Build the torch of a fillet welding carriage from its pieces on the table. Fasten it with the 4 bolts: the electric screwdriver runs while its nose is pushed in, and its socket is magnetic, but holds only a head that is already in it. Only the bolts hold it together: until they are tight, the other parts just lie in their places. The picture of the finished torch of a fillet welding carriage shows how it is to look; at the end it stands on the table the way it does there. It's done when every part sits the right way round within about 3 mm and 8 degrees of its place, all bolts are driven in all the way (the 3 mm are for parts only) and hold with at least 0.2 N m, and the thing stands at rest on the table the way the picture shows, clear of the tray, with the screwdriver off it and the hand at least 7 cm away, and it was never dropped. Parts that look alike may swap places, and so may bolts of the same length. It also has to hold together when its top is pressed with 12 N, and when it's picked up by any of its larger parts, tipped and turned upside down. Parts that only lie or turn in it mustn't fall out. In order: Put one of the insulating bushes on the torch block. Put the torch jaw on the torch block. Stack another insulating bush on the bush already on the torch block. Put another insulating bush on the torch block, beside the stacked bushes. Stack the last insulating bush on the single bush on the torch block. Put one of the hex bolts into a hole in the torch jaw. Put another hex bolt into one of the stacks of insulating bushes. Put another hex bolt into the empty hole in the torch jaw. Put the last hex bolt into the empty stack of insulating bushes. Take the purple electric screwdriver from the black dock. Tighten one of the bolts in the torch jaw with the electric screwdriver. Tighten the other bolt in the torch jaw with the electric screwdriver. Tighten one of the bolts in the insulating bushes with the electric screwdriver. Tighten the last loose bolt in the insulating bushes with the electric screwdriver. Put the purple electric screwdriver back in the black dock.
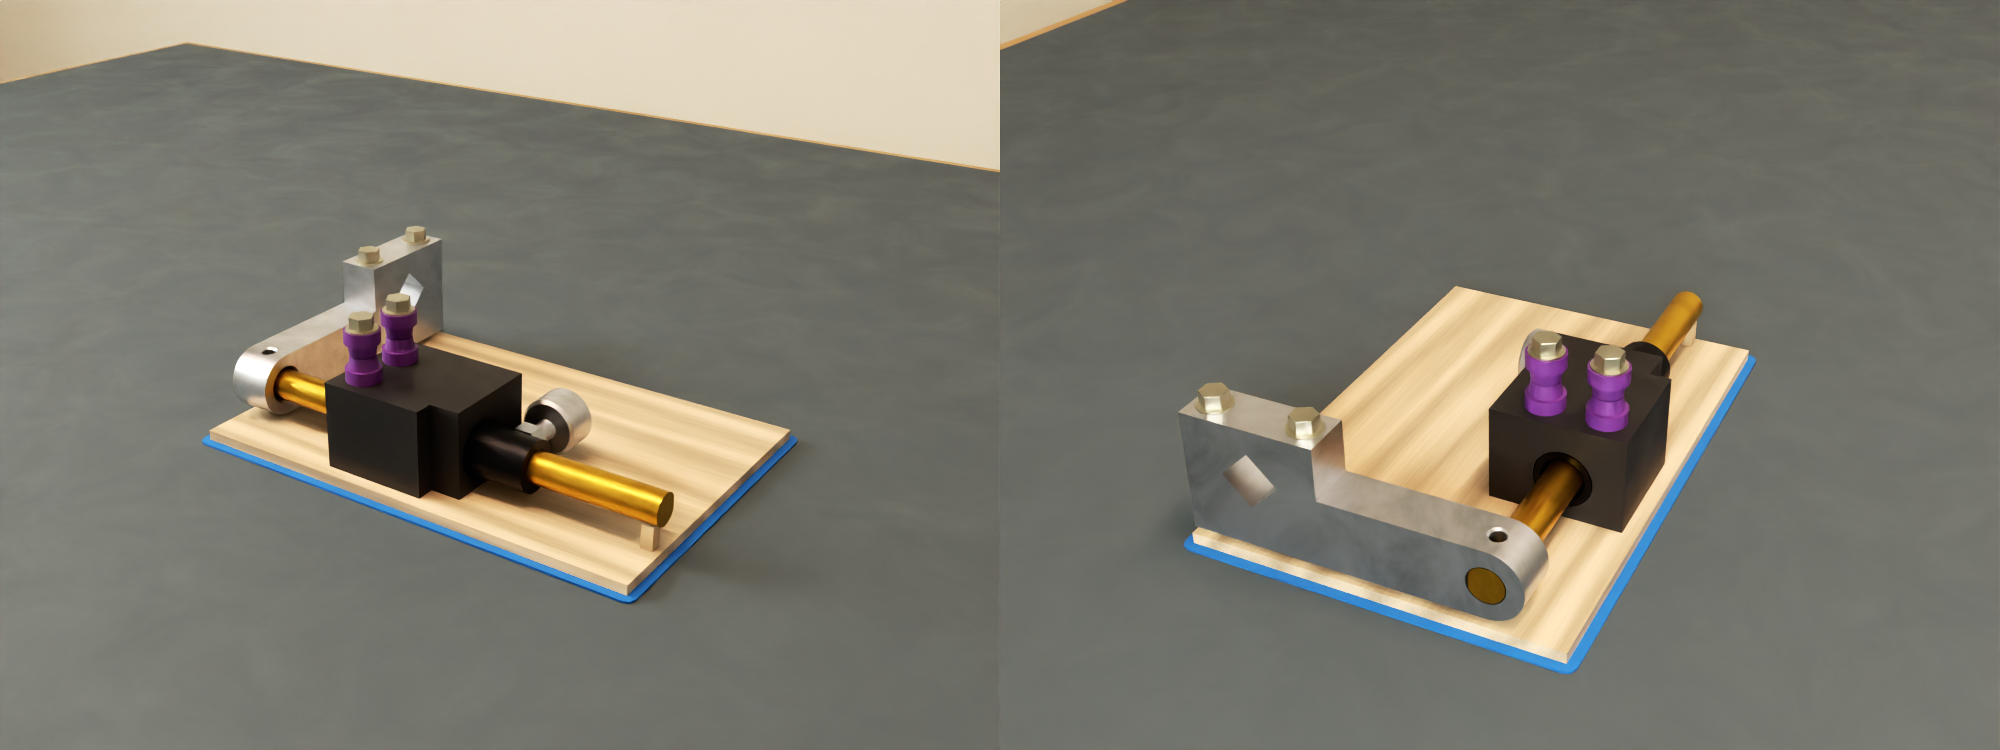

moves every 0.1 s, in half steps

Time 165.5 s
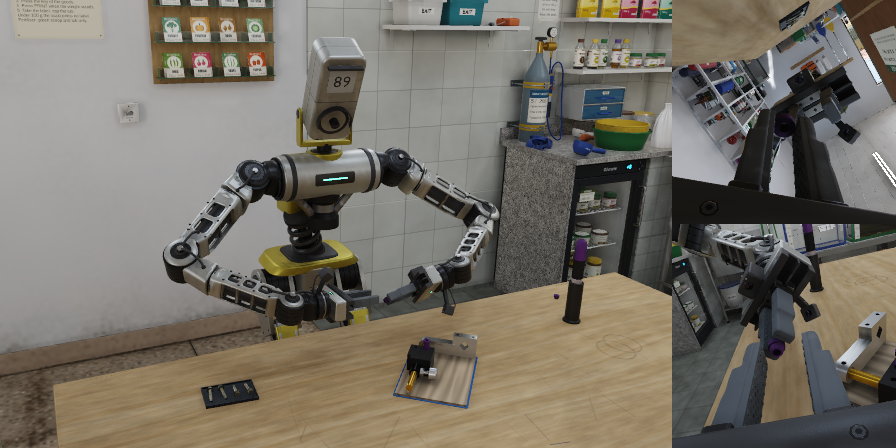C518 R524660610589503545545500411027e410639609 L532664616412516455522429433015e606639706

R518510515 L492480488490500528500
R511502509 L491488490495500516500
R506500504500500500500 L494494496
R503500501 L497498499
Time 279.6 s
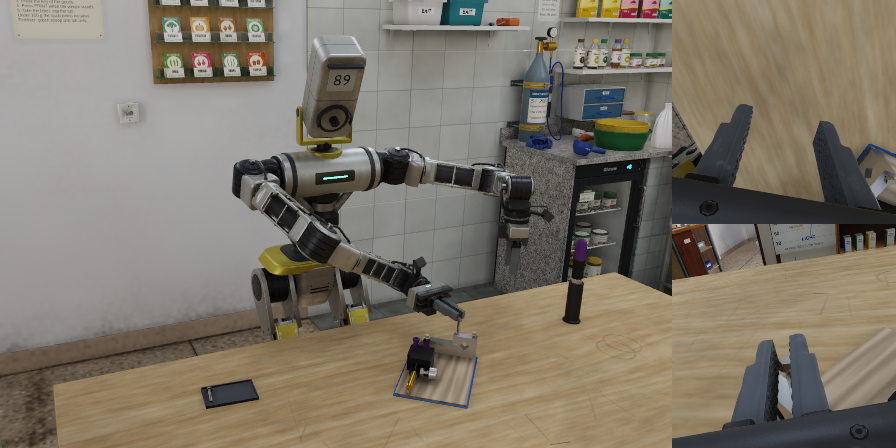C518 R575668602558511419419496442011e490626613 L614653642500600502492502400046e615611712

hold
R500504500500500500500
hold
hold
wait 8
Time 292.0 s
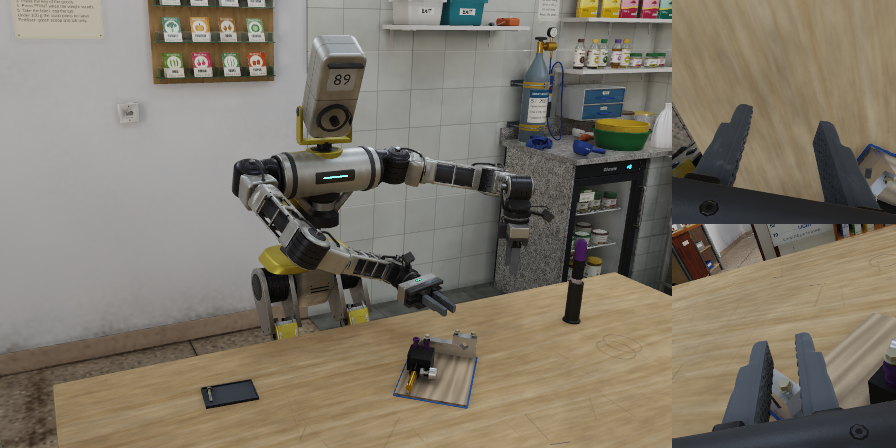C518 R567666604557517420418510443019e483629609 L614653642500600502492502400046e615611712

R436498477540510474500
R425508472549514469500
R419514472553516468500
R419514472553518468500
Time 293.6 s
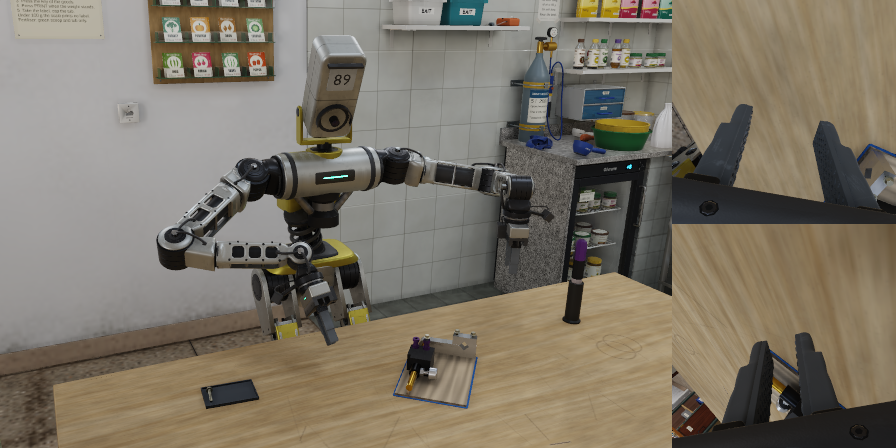C518 R496676580536579450482558579019e406628605 L614653642500600502492502400046e615611712

R414514476540548487500
R415514473539550489500
R415512471539550489500
R415510471537552492500
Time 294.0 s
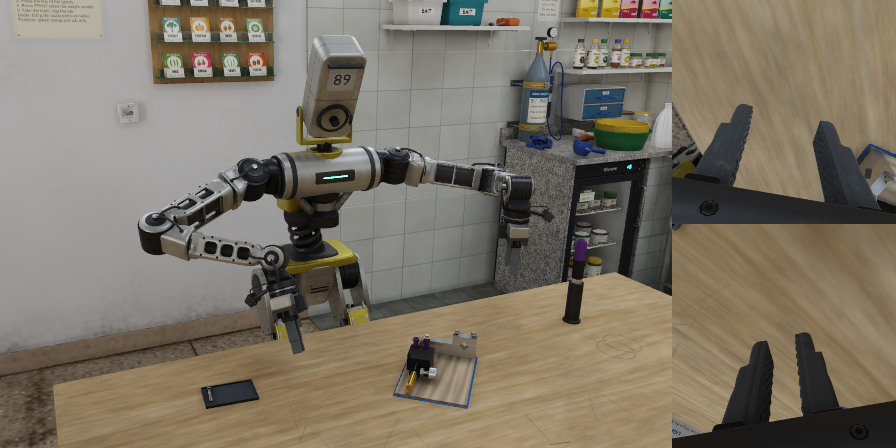C518 R478679574527589463520532593019e394621611 L614653642500600502492502400046e615611712

R418508474534554495500
R417508477532556496500
R417510477533556498500
R417512477532556500500
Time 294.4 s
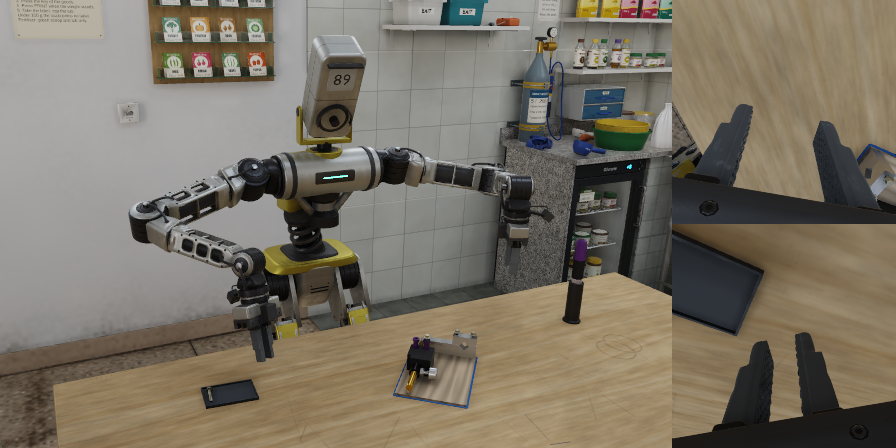C518 R459681569517596477558509581019e388616615 L614653642500600502492502400046e615611712

R419510476528556503500
R418508474527558506500
R419508476525556506500
R421510478521554508500
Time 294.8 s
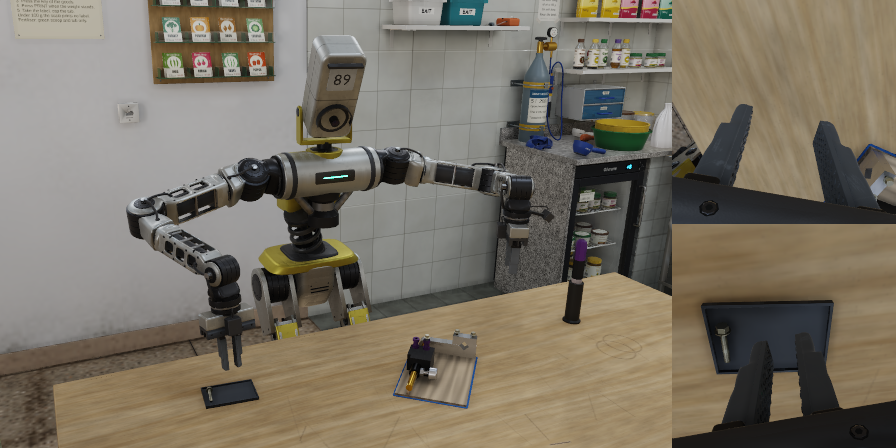C518 R441683564507599492587498549019e387614617 L614653642500600502492502400046e615611712

R432514480518546509500
R449518485513536508500e506500492
R468520492508522506500
R484520495503510503500
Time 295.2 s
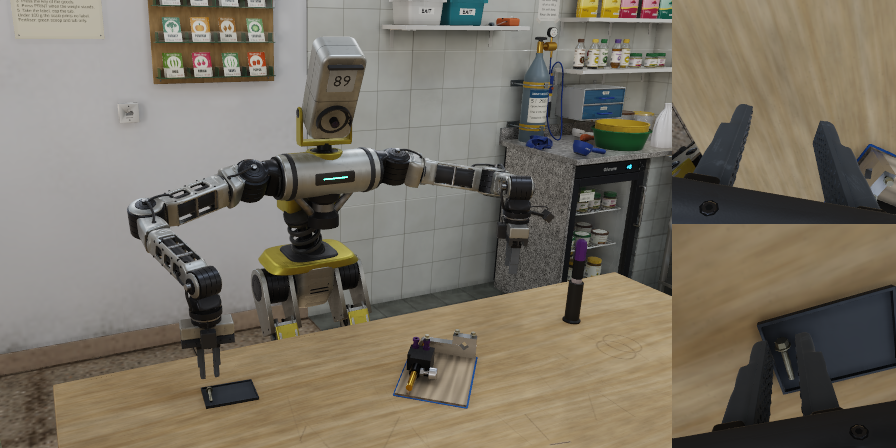C518 R431687561501600500596499527019e387614616 L614653642500600502492502400046e615612712

R494518500
R500514500
hold
R500502500
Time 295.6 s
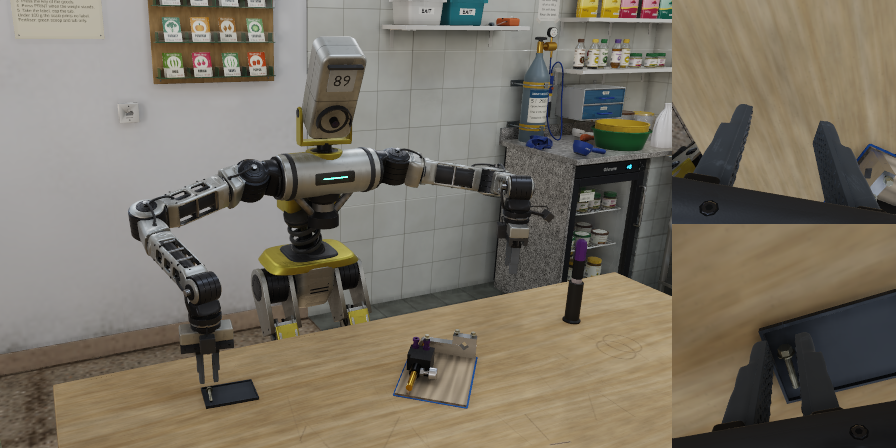C518 R431689561501600500596499527019e388615615 L614653642500600502492502400046e615612712

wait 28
R500502500
R500508500
R500514500498500501500
R499516498
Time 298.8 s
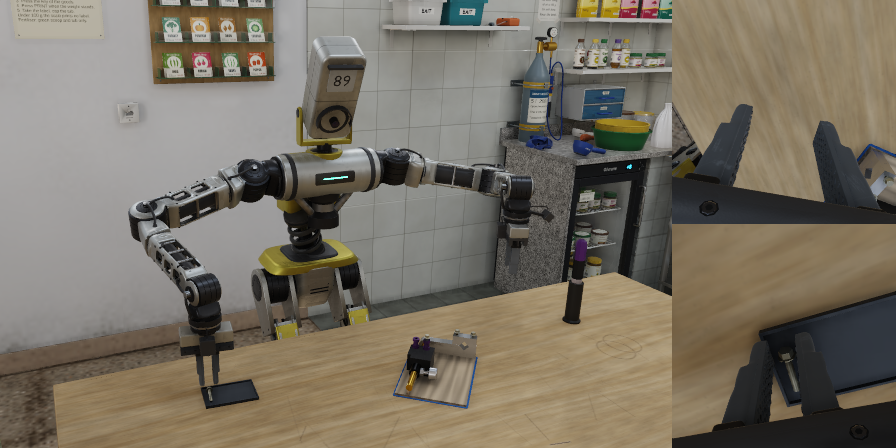C518 R431691561501600500596500527019e388615615 L614653642500600502492502400046e615612712

R499518498497498499500
R500516500
R500510500
R500504500
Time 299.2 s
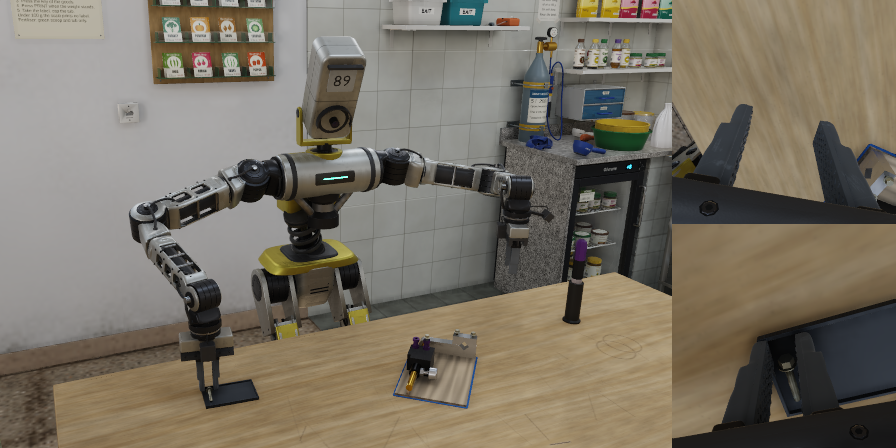C518 R431694561501600499596499528019e388616615 L614653642500600502492502400046e615612712

hold
R500500500500500500482
hold
hold
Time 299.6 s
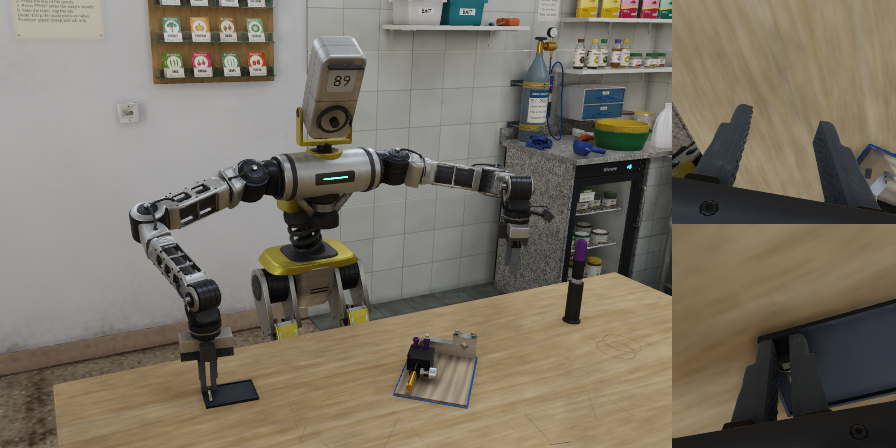C518 R431694561501600498596499528011e388616615 L614653642500600502492502400046e615612712

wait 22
R500498500
R500492500
R503482501502500499500
R508474506503502497500
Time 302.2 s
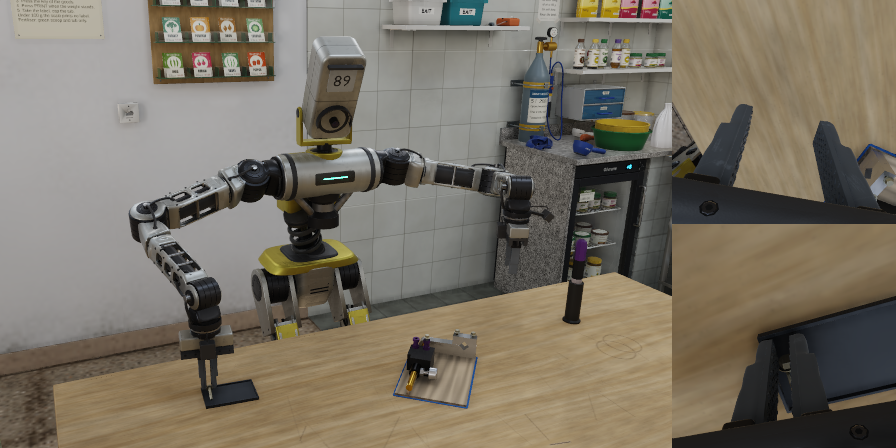C518 R431693561501600499596499528011e388616615 L614653642500600502492502400046e615612712

R522470510506508494500
R544468513509514489500
R569470517515520482500
R588474524520524479500
